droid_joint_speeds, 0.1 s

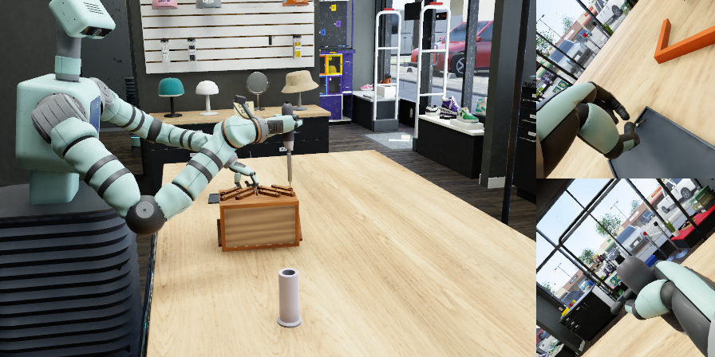R joints 41 32 -9 106 33 -43 121, 650 -158 329, 54 84 5, 84 -54 -1, 0, tips 11 48 97, 18 24 96, 5 36 64. L joints 44 52 -47 100 53 -53 48, 561 175 21, 11 -10 -99, -91 40 -14, 0, tips 15 -30 91, 16 -49 92, 5 -37 62. Torso joints 210. Base. Camera 354 -1507 543, 16 95 -27, 99 -17 -3

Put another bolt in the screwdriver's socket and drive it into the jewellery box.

[-0.05, 0.05, -0.03, -0.01, 0.08, 0.15, -0.07, 1.00, 0.000, 0.000, 0.000, 0.000, 0.000, 0.000, 0.000, 0.000, 0.000, 0.00, 0.00, 0.00, 0.00, 0.00, 0.00, 0.00, 1.00, 0.000, 0.000, 0.000, 0.000, 0.000, 0.000, 0.000, 0.000, 0.000, 0.000, 0.000, 0.000, 0.00]
